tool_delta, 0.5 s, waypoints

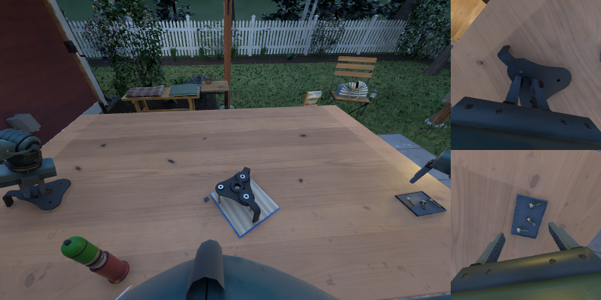R 665 427 297, 0 100 0, 58 0 -82, 90. L -637 454 310, -40 91 -12, 62 36 70, 22. Base. Head -5 41. Camera 503, 0 66 75, 100 0 0

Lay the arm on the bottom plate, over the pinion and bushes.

L500500502500500501496 B500500500
